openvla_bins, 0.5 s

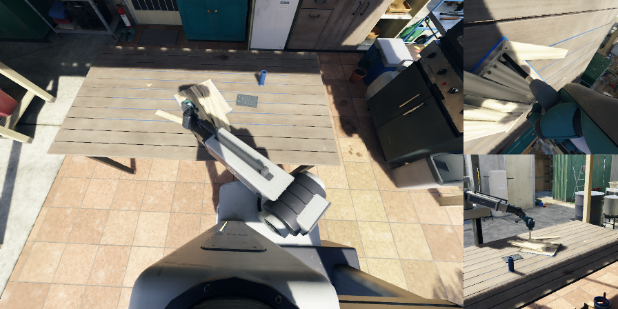R -205 -291 900, 40 -69 61, -87 -7 49, 0, tips 37 65 102, 19 31 73, 5 28 74, -8 26 69, -19 28 65. Base. Camera 884, 0 -36 -93

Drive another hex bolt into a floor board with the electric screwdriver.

129 130 133 128 128 128 0 128 128 128 128 128 128 128 128 128 128 128 128 128 128 128 128 128 128
